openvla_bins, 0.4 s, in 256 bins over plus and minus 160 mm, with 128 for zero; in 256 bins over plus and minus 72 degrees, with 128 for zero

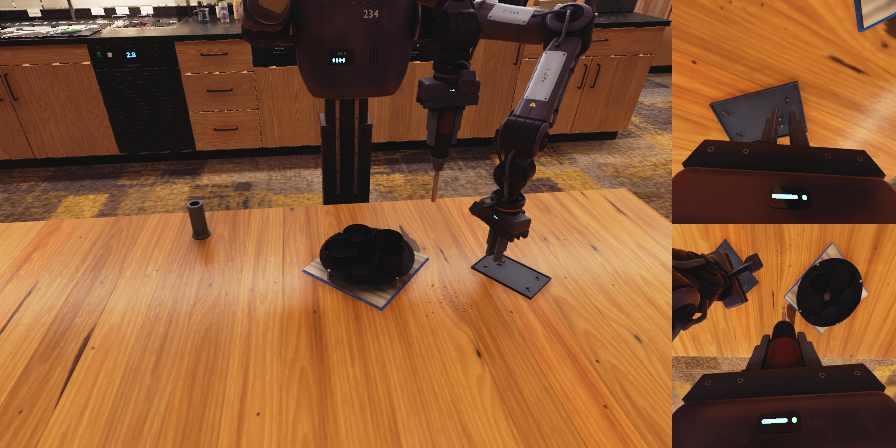R 220 -179 910, 1 83 56, -98 12 -16, 37. L 364 67 1007, 0 83 56, -40 -51 76, 14. Base. Camera 1420, -1 -83 -55

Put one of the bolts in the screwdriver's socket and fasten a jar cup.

128 128 128 128 128 128 64 129 133 132 128 128 128 31 128 128 128
